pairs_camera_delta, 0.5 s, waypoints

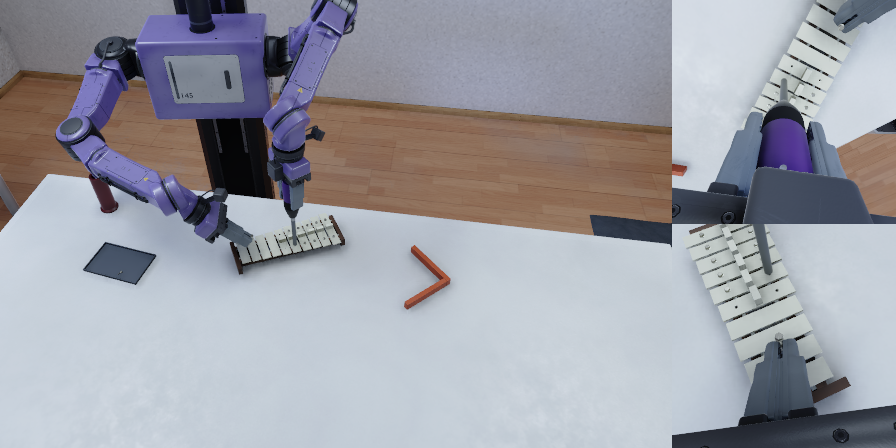R -219 37 1321, 72 48 50, 7 67 -74, 2. L -102 -59 1242, -2 71 70, -59 -57 56, 37. Base. Camera 1040, -1 -70 -72

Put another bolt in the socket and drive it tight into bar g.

R: position x=+13 y=+13 z=+16 rotation rx=+3.5 ry=+3.4 rz=+0.5 grip=-2 | L: position x=+0 y=+1 z=-1 rotation rx=-0.1 ry=+0.2 rz=-0.2 grip=-8
